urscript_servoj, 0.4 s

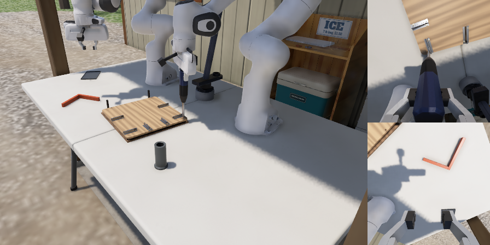R joints -140 31 138 153 -25 54 -32, 442 -370 266, 0 1 -100, 77 -64 0, 40. L joints 25 -39 31 171 26 47 10, 253 130 211, 1 -1 -100, -38 -93 0, 33. Camera 945 966 587, -56 -67 -48, -77 64 0
servoj([-2.4506, 0.5493, 2.4162, 2.6747, -0.4390, 0.9436, -0.5649]) # right
rq_move(129) # right
servoj([0.4356, -0.6786, 0.5393, 2.9760, 0.4585, 0.8166, 0.1659]) # left
rq_move(148) # left

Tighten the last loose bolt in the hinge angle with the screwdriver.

servoj([0.4153, -0.7218, 0.5333, 2.9471, 0.4549, 0.8946, 0.2427]) # left
rq_move(255) # left
